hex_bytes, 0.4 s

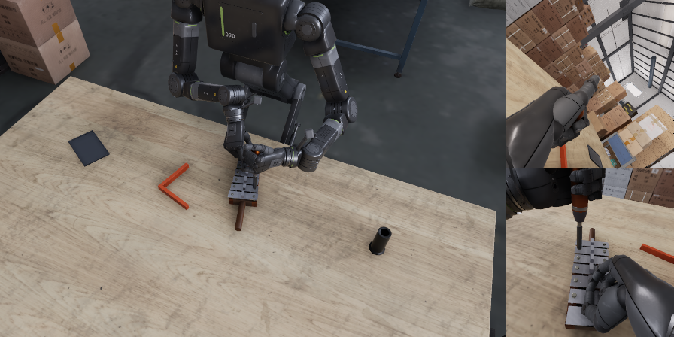R 1 1035 898, 47 86 -19, -38 0 -93, 0, tips 18 40 106, 20 49 107, 7 44 64, -10 42 57, -22 41 52. L -34 863 803, -87 -16 47, 45 12 88, 0, tips 68 -94 79, 22 -33 69, 5 -29 60, -12 -27 58, -29 -50 72. Base. Camera 1083, 1 77 64, 100 -1 0

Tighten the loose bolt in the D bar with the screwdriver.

800800800800800800FFF8008008008008008008008008008008008008008008007A480C810800800800FFF800800800800800800800800800800800800800800800800800800
